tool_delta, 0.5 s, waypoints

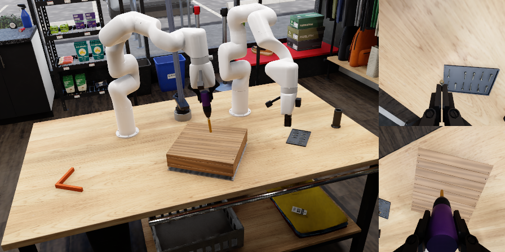R 30 615 1350, 9 99 -7, -99 10 10, 36. L 424 823 1464, 2 99 -11, 41 9 91, 2. Camera 946, -3 49 87, 100 6 0

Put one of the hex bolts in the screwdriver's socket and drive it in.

R510492493519500447464 L582415462515541473499
